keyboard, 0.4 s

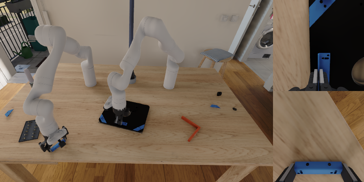R -405 767 444, -8 100 5, -60 0 -80, 78. L -72 735 583, 0 100 1, 26 -1 97, 1. Camera 783, 2 64 77, 100 -4 0

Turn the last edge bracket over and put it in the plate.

R> x10 L> z12
